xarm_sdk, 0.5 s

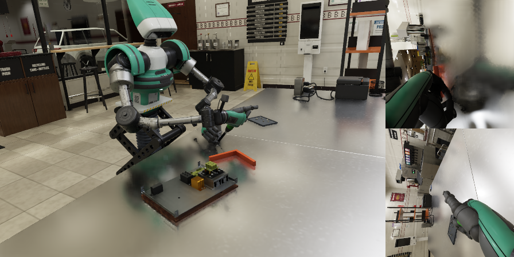R 584 -42 165, -18 96 20, 82 26 -51, 0, tips 66 95 80, 22 46 77, 5 44 76, -11 41 75, -29 45 75. L 494 -104 3, 76 0 -66, 0 100 0, 0, tips 18 -39 106, 19 -51 108, 7 -45 65, -10 -42 58, -22 -41 53. Base. Camera 1034 -1159 484, -51 80 -32, 85 52 -6
right.set_servo_cartesian([584.1, -42.0, 165.5, -68.8, -56.8, -7.5])
right.set_gripper_position(0)
right.move_thumb(66.2, 94.7, 80.1)
right.move_index(22.0, 46.0, 77.3)
right.move_middle(4.7, 43.9, 76.3)
right.move_ring(-11.4, 41.4, 74.8)
right.move_little(-28.7, 44.6, 75.0)
left.set_servo_cartesian([494.0, -104.0, 3.2, -179.7, 49.1, -179.9])
left.set_gripper_position(0)
left.move_thumb(17.9, -39.0, 106.3)
left.move_index(19.2, -51.0, 107.7)
left.move_middle(6.8, -44.7, 65.1)
left.move_ring(-9.7, -42.1, 58.3)
left.move_little(-21.7, -40.8, 53.3)
base.move(0.0, 0.0, 0.0)

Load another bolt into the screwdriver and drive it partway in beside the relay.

right.set_servo_cartesian([597.1, -44.5, 179.4, -68.0, -56.5, -8.6])
right.move_thumb(64.5, 95.2, 80.4)
right.move_index(22.2, 46.5, 74.3)
right.move_middle(4.7, 44.8, 73.0)
right.move_ring(-11.5, 42.3, 72.4)
right.move_little(-28.8, 44.8, 74.0)
left.set_servo_cartesian([495.2, -103.9, 3.0, -179.8, 49.1, -179.9])
left.move_thumb(17.3, -42.1, 105.1)
left.move_index(19.9, -47.3, 105.6)
left.move_middle(6.8, -44.8, 65.0)
left.move_ring(-9.8, -41.5, 58.4)
left.move_little(-21.2, -40.5, 53.6)
base.move(0.0, -0.2, 0.0)
